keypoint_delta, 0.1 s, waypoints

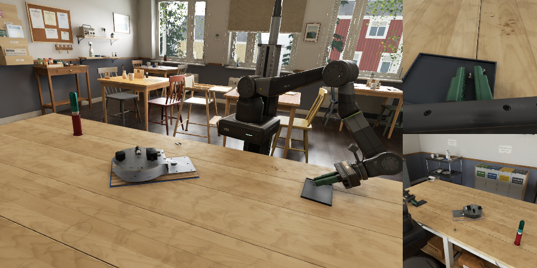R 457 445 784, -85 48 21, 24 0 97, 13. Base. Camera 1227, 2 34 94, 100 -5 0

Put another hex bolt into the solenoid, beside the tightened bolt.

R500503500 B500501500
